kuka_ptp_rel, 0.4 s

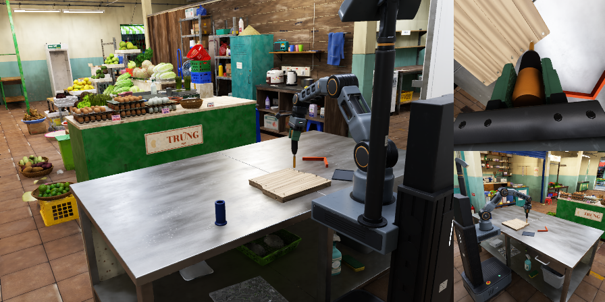R joints 15 37 75 13 66 95, 600 -108 964, 8 18 -98, 91 -42 0, 32. Torso joints 455. Base. Camera -700 1111 1415, 81 -51 -28, -54 -84 -4

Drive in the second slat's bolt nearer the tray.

PTP_REL {A1 -0.17, A2 0.70, A3 0.07, A4 0.06, A5 -0.78, A6 -0.01}
GRIP(0.2)
